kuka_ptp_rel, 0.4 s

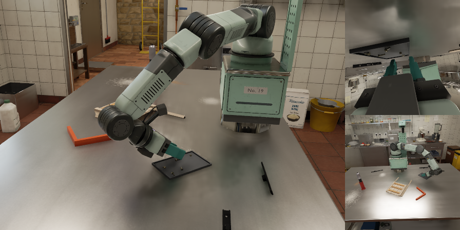R joints -63 87 -25 51 33 102 -2, 237 342 38, -64 -52 -57, 63 -78 0, 36. Camera 167 1158 469, 9 -93 -36, -99 -11 3

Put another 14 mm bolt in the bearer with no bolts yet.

PTP_REL {A1 0.25, A2 0.44, A3 0.11, A4 -0.39, A5 0.31, A6 -0.13, A7 0.37}
GRIP(26.3)
